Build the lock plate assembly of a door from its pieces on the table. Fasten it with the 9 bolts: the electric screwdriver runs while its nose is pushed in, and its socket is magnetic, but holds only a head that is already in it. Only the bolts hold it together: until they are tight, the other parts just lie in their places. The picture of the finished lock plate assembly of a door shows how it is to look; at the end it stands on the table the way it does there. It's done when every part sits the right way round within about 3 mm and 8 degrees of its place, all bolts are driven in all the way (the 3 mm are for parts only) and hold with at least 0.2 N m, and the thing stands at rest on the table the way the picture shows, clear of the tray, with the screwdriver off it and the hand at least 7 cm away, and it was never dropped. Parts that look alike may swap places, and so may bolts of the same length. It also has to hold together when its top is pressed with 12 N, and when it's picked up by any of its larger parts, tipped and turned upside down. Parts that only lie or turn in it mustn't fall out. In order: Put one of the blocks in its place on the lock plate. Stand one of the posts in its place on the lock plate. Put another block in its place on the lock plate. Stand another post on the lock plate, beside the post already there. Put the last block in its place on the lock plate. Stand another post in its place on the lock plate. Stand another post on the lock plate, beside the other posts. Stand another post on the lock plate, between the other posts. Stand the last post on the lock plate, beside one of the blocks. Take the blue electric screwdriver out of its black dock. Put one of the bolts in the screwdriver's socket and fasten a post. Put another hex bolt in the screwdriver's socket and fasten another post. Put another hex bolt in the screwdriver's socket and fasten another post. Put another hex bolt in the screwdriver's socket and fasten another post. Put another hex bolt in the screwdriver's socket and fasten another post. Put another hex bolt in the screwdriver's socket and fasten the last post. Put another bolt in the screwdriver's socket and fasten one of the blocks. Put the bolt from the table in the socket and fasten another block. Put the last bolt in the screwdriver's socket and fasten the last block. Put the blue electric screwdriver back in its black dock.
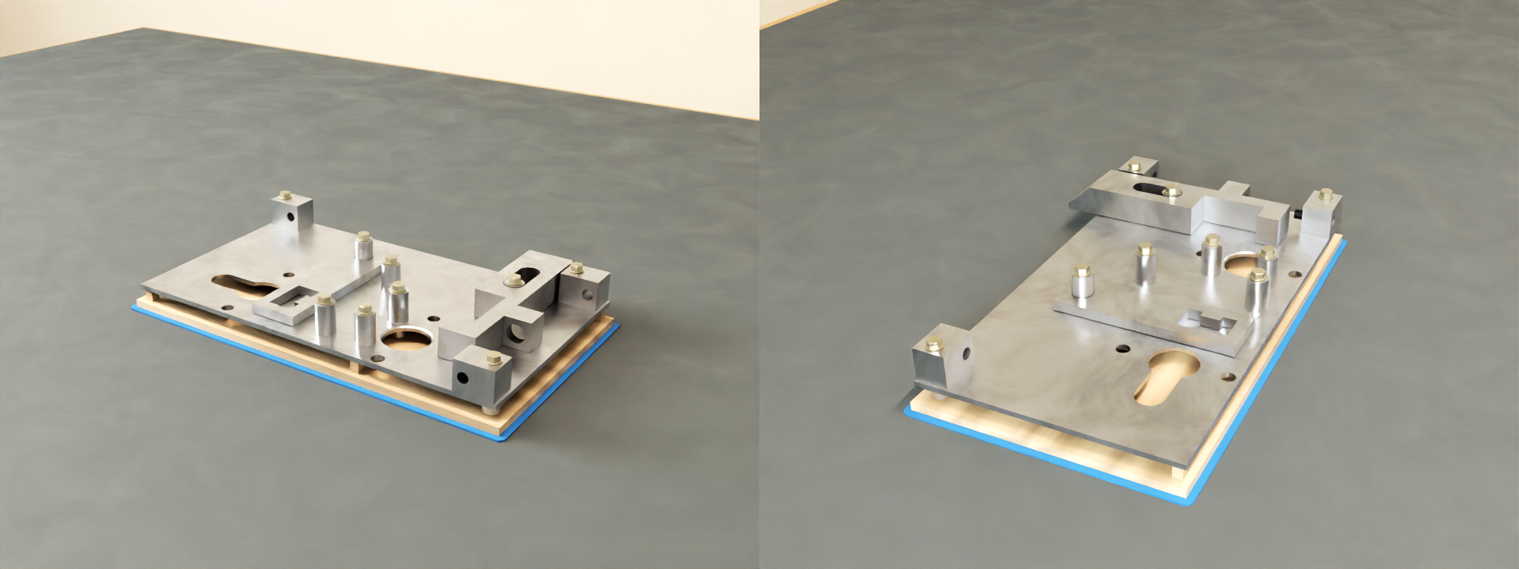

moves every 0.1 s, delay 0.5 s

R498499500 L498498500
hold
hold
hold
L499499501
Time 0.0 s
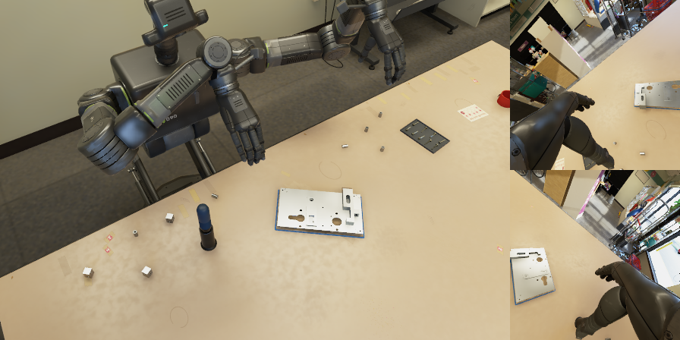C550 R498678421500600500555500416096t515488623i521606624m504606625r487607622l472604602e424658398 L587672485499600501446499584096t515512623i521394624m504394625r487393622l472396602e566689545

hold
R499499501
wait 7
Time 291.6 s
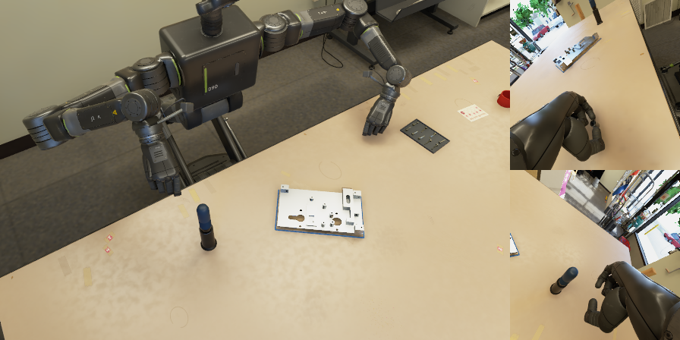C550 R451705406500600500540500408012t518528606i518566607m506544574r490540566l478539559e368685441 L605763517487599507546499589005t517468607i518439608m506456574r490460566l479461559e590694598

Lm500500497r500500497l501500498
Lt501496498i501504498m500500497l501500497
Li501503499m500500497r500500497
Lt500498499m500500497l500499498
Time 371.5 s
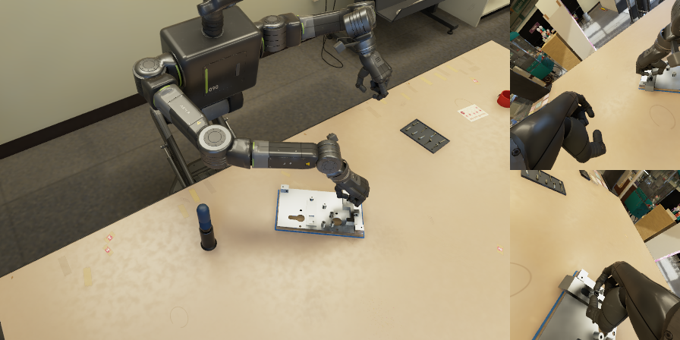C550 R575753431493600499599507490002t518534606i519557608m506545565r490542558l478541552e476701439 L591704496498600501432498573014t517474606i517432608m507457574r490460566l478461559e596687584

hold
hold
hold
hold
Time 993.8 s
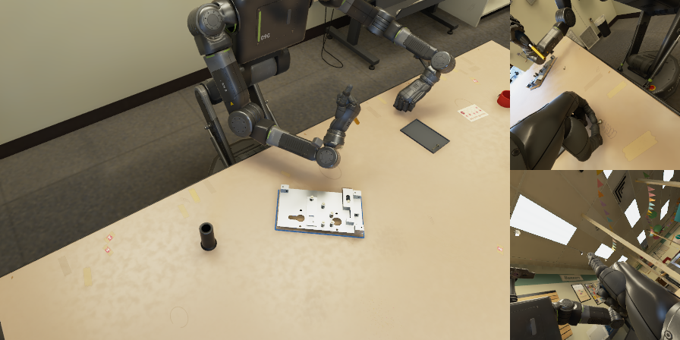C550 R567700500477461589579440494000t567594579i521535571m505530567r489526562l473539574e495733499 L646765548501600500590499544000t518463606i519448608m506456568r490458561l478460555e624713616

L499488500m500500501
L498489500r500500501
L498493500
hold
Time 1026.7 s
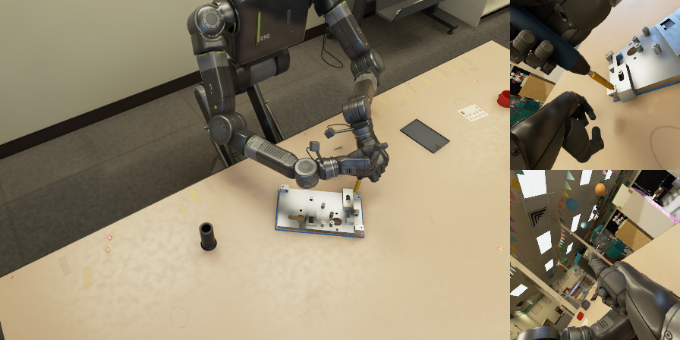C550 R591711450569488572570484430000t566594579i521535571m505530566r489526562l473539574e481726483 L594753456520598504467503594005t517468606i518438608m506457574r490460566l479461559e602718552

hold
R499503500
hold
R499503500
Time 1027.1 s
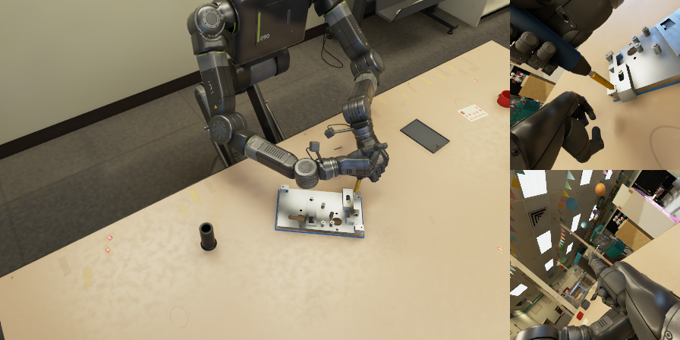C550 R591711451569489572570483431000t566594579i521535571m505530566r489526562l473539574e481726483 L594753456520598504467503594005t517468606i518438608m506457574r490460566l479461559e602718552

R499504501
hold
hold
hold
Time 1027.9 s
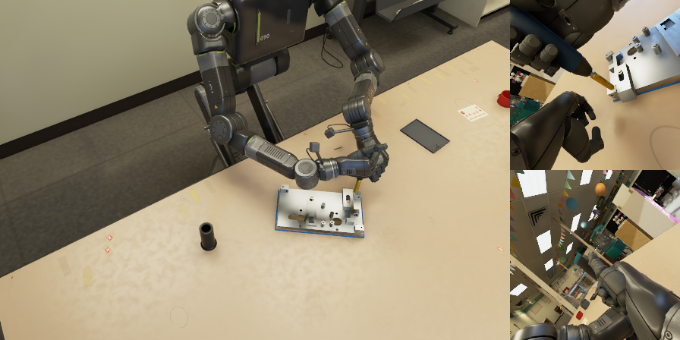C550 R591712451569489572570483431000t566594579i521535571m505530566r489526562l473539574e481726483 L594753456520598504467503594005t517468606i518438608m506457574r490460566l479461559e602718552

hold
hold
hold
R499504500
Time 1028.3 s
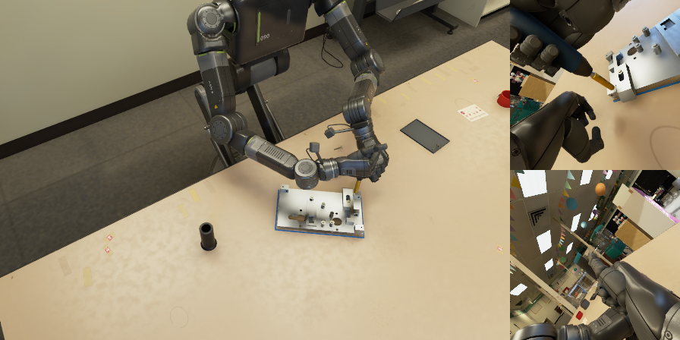C550 R591712451569489572570483431000t566594579i521535571m505530566r489526562l473539574e482726483 L594753456520598504467503594005t517468606i518438608m506457574r490460566l479461559e602718552

hold
hold
hold
hold
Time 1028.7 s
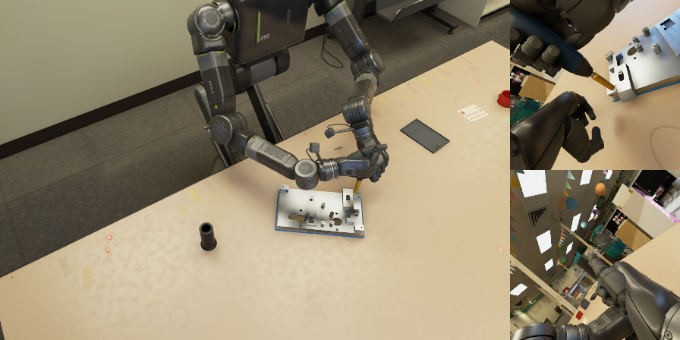C550 R591712451569489572570483431000t566594579i521535571m505530566r489526562l473539574e482726483 L594753456520598504467503594005t517468606i518438608m506457574r490460566l479461559e602718552

R499504500
hold
hold
hold
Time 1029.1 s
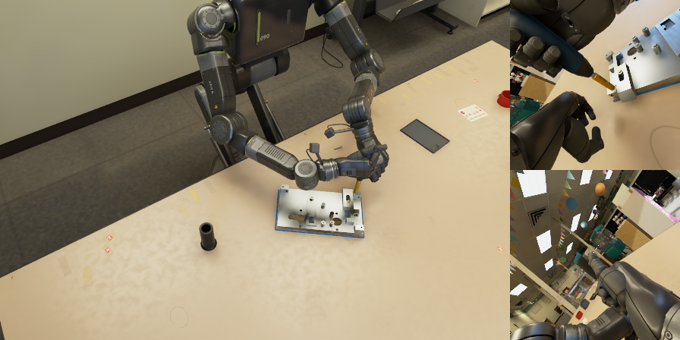C550 R591713451569489572570483431000t566594579i521535571m505530566r489526562l473539574e482726483 L594753456520598504467503594005t517468606i518438608m506457574r490460566l479461559e602718552

hold
R499504500
hold
hold
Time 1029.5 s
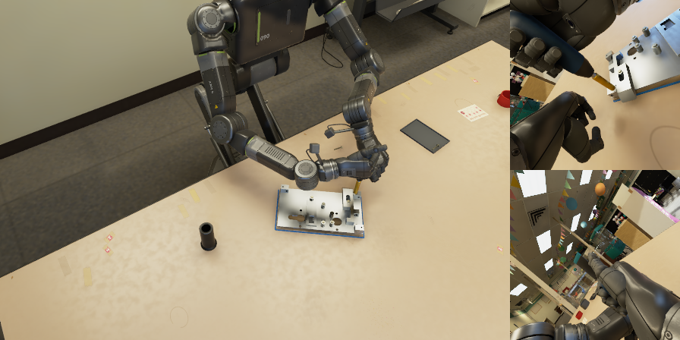C550 R591713451569489572570483431000t566594579i521535571m505530566r489526562l473539574e482726483 L594753456520598504467503594005t517468606i518438608m506457574r490460566l479461559e602718552

hold
hold
Rm500503493r500503495
hold
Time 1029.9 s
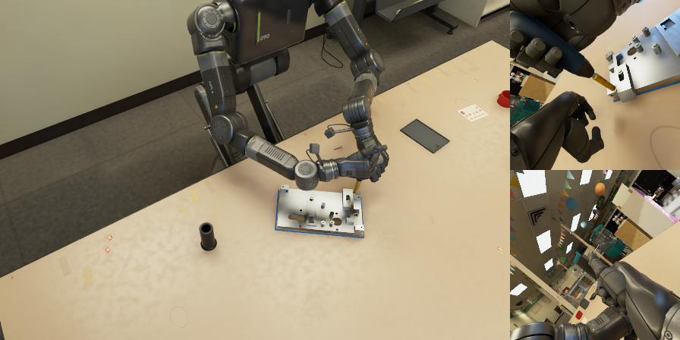C550 R591713451569489572570484431000t566594579i521535571m505530566r489526562l473539574e482726483 L594753456520598504467503594005t517468606i518438608m506457574r490460566l479461559e602718552

Re540517540
hold
R499504500
R499499501
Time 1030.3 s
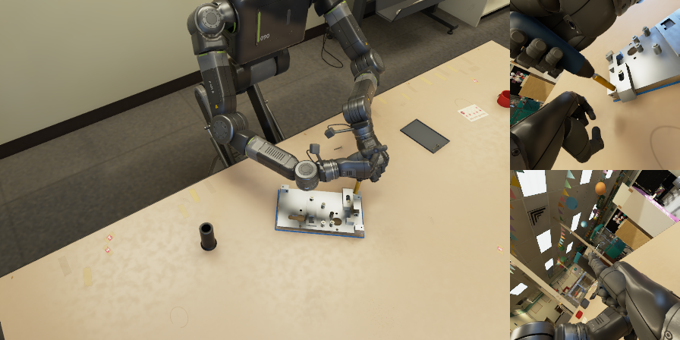C550 R591713451569489572570484431000t567594579i521534571m505529566r489526562l473539574e482726483 L594753456520598504467503594005t517468606i518438608m506457574r490460566l479461559e602718552

R498495500
R498493500i500500495
R499491501r500502494
R499488501
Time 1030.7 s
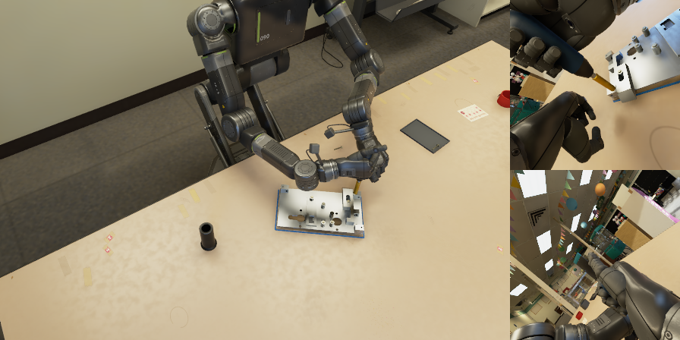C550 R591713451569489572570484430000t567594579i521534570m505529565r489526561l473539573e492731493 L594753456520598504467503594005t517468606i518438608m506457574r490460566l479461559e602718552

R499489502
hold
hold
hold
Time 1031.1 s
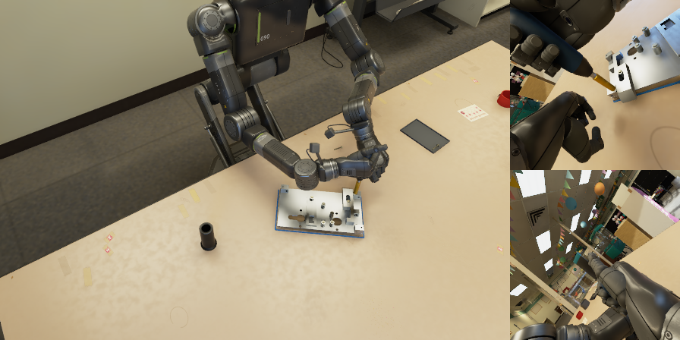C550 R591712450569488572570484430000t567594579i521534570m505529566r489526561l473539574e492731493 L594754456520598504467503594005t517468606i518438608m506457574r490460566l479461559e602718552

hold
hold
hold
hold
hold
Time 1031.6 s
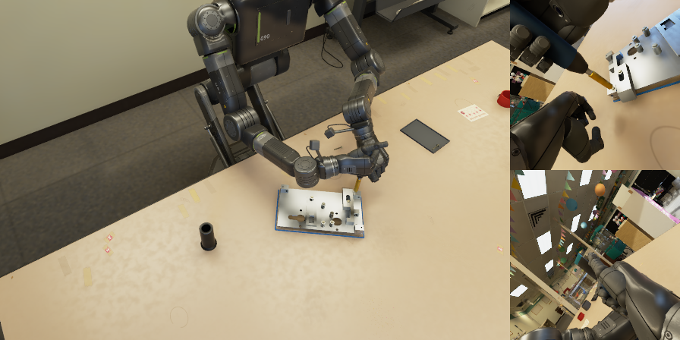C550 R590709450569488572570484430000t567594579i521534570m505529566r489526561l473539574e491731493 L594753456520598504467503594005t517468606i518438608m506457574r490460566l479461559e602718552

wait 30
L497499505
L494499512
L491498520500500501500
L489498527499500502500
L487498534499500503500e510509524
L485497539500500504500
L483498542500500505500
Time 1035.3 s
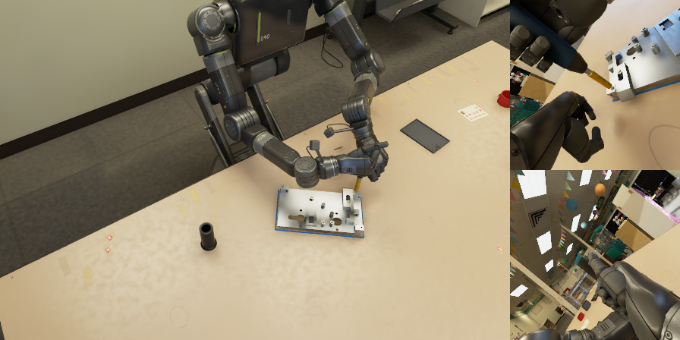C550 R590709450569488572570484430000t567594579i521534570m505529566r489526561l473539574e491731493 L593753458520598504467503594005t517468606i518438608m506457574r490460566l479461559e603719553

L481500544499501507500
L481502542499501507500
L482503537499500507500
L485508530500500507500
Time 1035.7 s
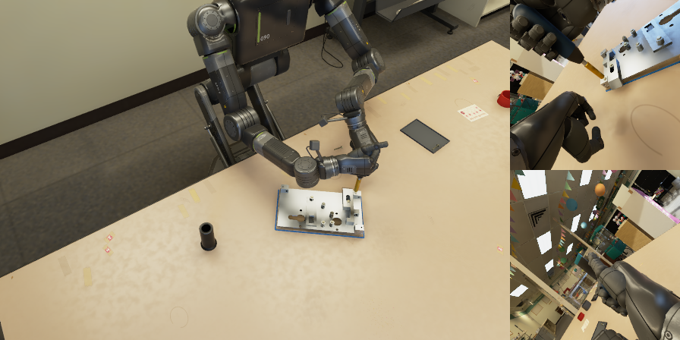C550 R590709450569488572570484430000t567594579i521534570m505529566r489526561l473539574e491731493 L588753472516599503467503594005t517468606i518438608m506457574r490460566l479461559e606723563

L490513522500501506500
L494516514500501504500e502503518
L498517507500500502500
L499512502
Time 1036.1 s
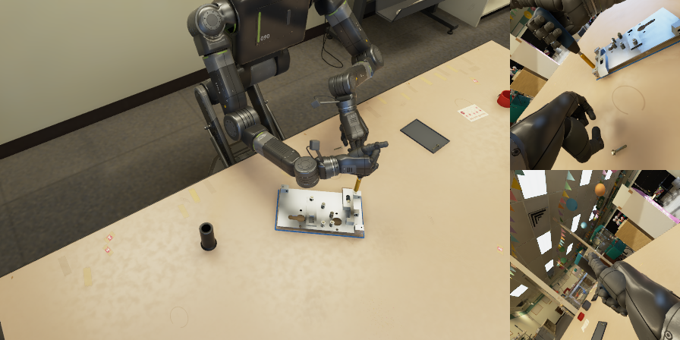C550 R590709451569488572570484430000t567594579i521534570m505529566r489526561l473539574e492731493 L580754489506600500468502595005t517468606i518438608m506457574r490460566l479461559e608729577

hold
L499500500
hold
hold
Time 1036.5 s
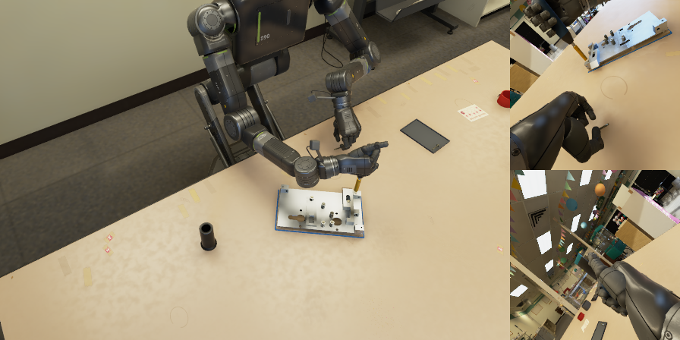C550 R590709451569488572570484430000t567594579i521534570m505529566r489526561l473539574e492730493 L577760495500600500468500595005t517468606i518438608m506457574r490460566l479461559e608731585

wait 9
L500499501
hold
hold
L500501501500501500500
L500504501500502500500
L500506501
L500506501
L500505501
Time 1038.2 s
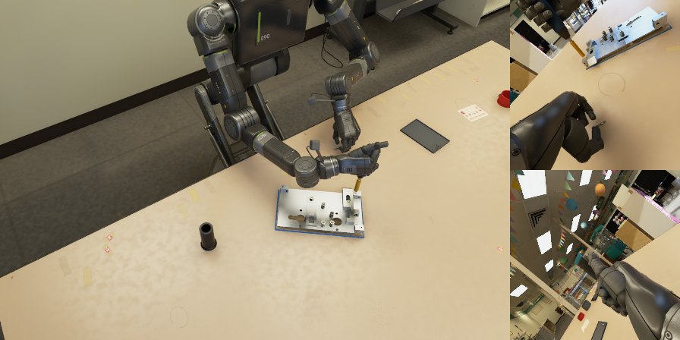C550 R590709450569488572570484430000t567594579i521534570m505529566r489526561l473539574e492731493 L577762495500600500468500595005t517468606i518438608m506457574r490460566l479461559e608731585

L499503500
L499502500
hold
hold
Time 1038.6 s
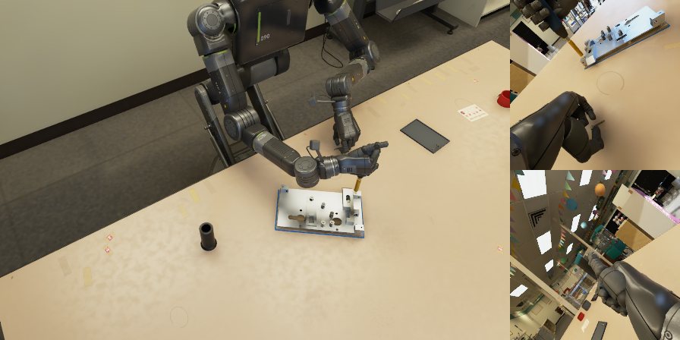C550 R590709450569488572570484430000t567594579i521534570m505529566r489526561l473539574e492730493 L577763495500600500470500595005t517468606i518438608m506457574r490460566l479461559e608731586

Lt501499500i500501500
L499500501t500495500i500504500
hold
Lt500496500i500504501
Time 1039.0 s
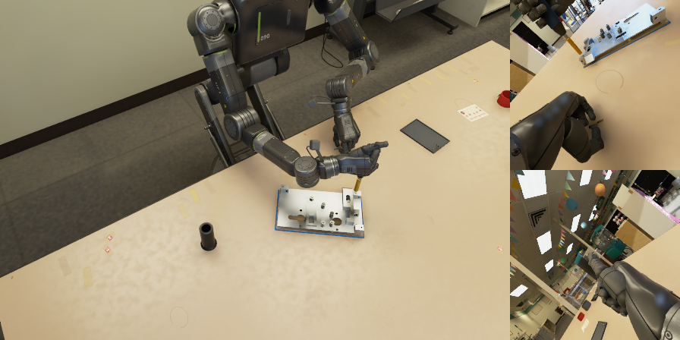C550 R590709451569488572570484430000t567594579i521534570m505529566r489526561l473539574e492730493 L577765495500600500470500595005t517468606i518439607m506457574r490460566l479461559e608731587

Li500504501
Li500504500
Lt500499500i500505500
Lt500498500i500505500
Lt500496500
L499500502t500500499i500500499
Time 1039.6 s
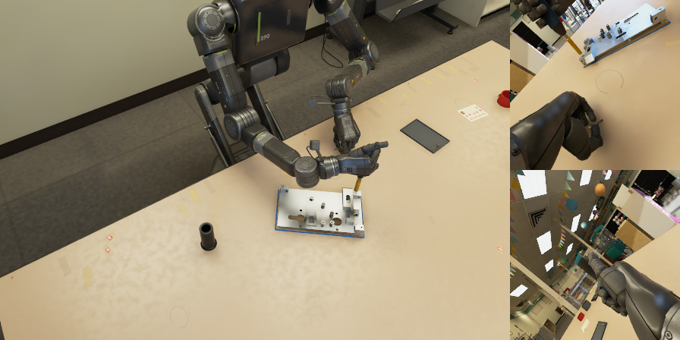C550 R591709450569488572570484430000t567594579i521534570m505529566r489526561l473539574e492730493 L577765495500600500470500595000t517463606i518442607m506457574r490460566l479461559e608731587

Lt500499498i500501498m500500498r500500498l500500498
Lm500500497r500500497
Lt500497499i500503500m500500497l500500497
Lm500500497r500500497e468523508
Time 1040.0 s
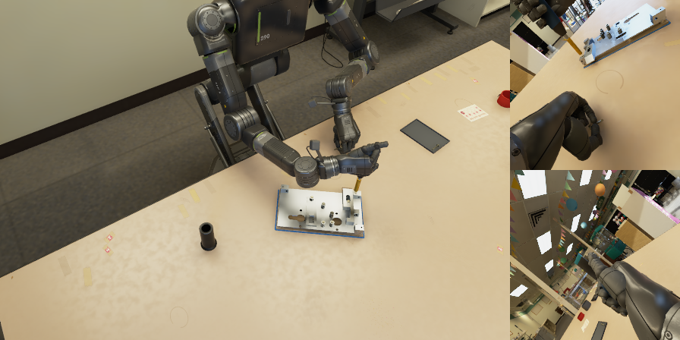C550 R590709450569488572570484430000t567594579i521534570m505529566r489526561l473539574e492730493 L577765495500600500470500595000t517462607i519447608m506457574r490460566l479461559e608731587

Li500502500m500500497l500499498
L498499502t501498500r499499498
L499498501t501499500
L499495500
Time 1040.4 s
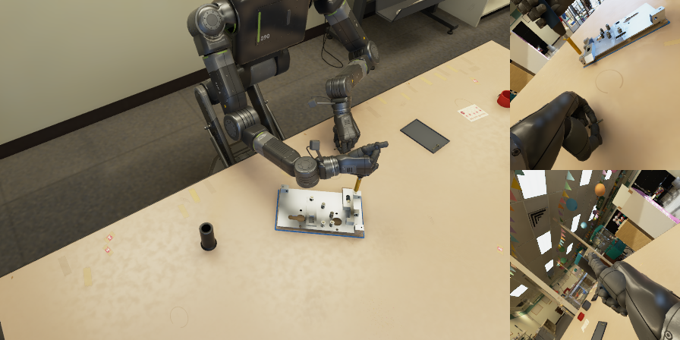C550 R590709450569488572570484430000t567594579i521534570m505529566r489526561l473539574e492731493 L577765495500600500470500595000t517462605i519447607m507457572r490460564l479461558e608731587

L500492500
L500490501
L500490501
L499489501
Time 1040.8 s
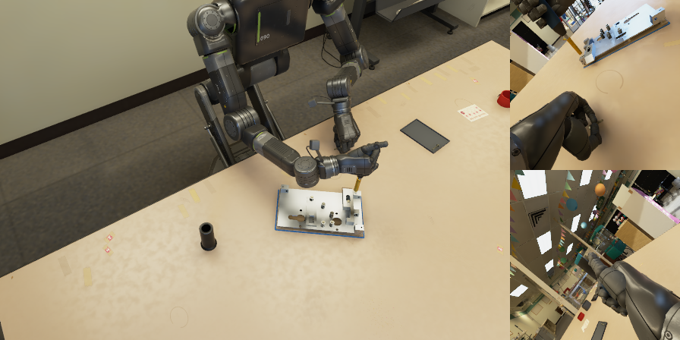C550 R590709451569488572570484430000t567594579i521534570m505529566r489526561l473539574e492731493 L577765495500600500470500595000t517461606i519447608m507457569r490459561l479460555e600737589

L499489500r500500501
L499492500
hold
Lm500500501
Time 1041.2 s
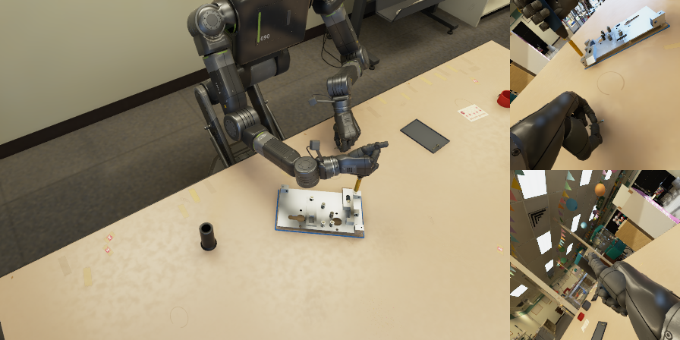C550 R590709450569488572570484430000t567594579i521534570m505529566r489526561l473539574e492731493 L577762495500600500470500595000t518461606i519447608m507457569r490459561l479460555e600737588

L500499501
hold
hold
hold
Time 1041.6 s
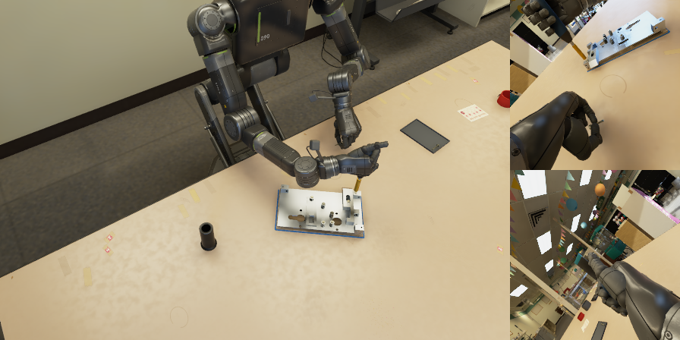C550 R590709450569488572570484430000t567594579i521534570m505529566r489526561l473539574e492731493 L577759495500600500470500595000t518461606i519447608m507457569r490459562l479460555e601736587

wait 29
L500498501
L506495501500499500500
L513491501500497500500i501503498
L521489502500494500500
L526489502500492500500
L530492502500488500500
L529497503500486500500t500499500
L522506503500487500500
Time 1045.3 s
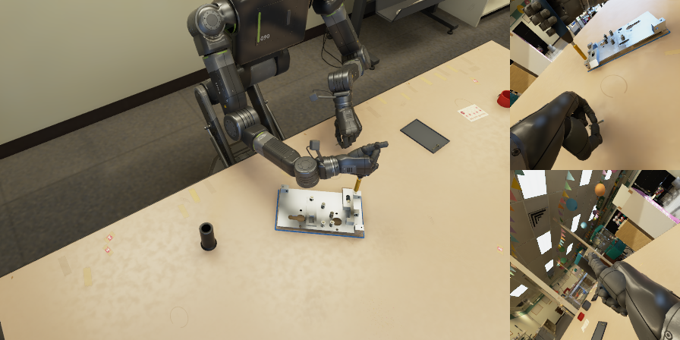C550 R590709450569488572570484430000t567594579i521534570m505529566r489526561l473539574e492731493 L579758495500600500469500595000t518461606i519447608m507457569r490459562l479460555e602736587

L513514501500491499500
L505516500500495499500
L501514500
L499507501
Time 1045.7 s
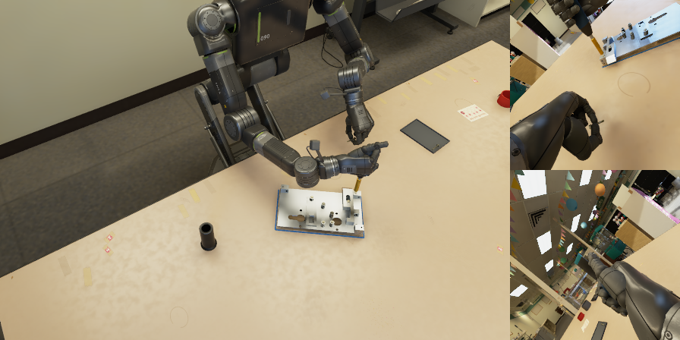C550 R591709450569488572570484430000t567594579i521534570m505529566r489526561l473539574e492731493 L590754496499600500456499590000t518461606i520447608m507457570r490459562l479460555e604734588

hold
hold
L499499500
hold
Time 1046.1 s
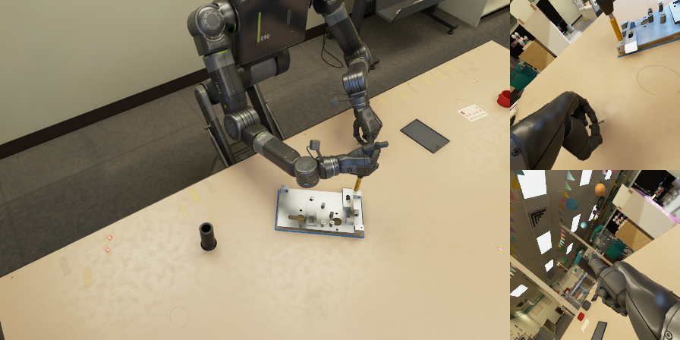C550 R591709450569488572570484430000t567594579i521534570m505529566r489526561l473539574e492731493 L595760496500600501446499584000t518461606i520448608m507457570r490459562l479460555e603736590

hold
L499501501
L500504501
L500506501
L499506501i500502499
Lt500499500i500501499
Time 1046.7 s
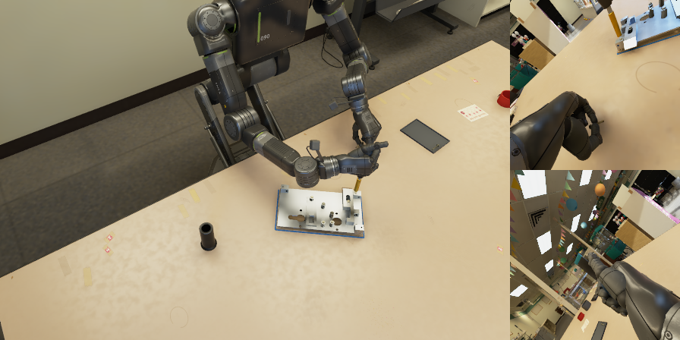C550 R590709450569488572570484430000t567594579i521534570m505529566r489526561l473539574e492731493 L595761496500600501446500584000t518461606i520448608m507457570r490459562l479460555e602736590

L499501501t500501500i500499500
hold
Lt500502500i500498500
Lt500504500i500496500
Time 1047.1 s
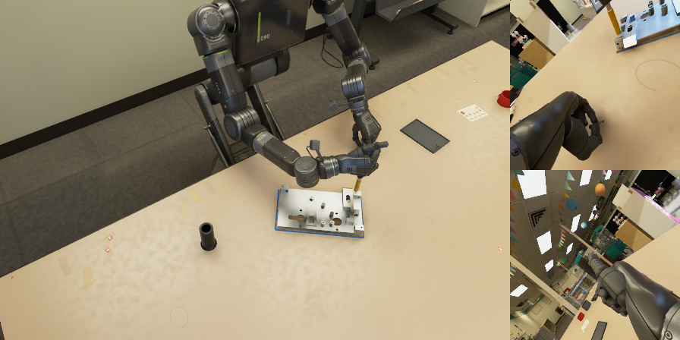C550 R591709450569488572570484430000t567594579i521534570m505529566r489526561l473539574e492731493 L596763496500600501446500584000t518461606i520448608m507457570r490459562l479460555e602736591

Lt500507501i499492500m500500502r500500502l500500502
Lt500504500m500500504r500501503l500501503
Lt500502500
Lr500500502l501501502
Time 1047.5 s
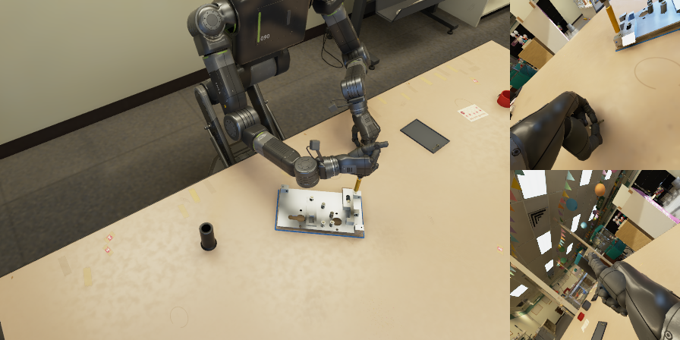C550 R591709450569488572570484430000t567594579i521534570m505529566r489526561l473539574e492731493 L595764496500600501446499584000t518462606i519447608m507457570r490459562l479460555e602736591

Lr500500502
L499495501m499500501
L499490501l500500501
L502487502m500500501
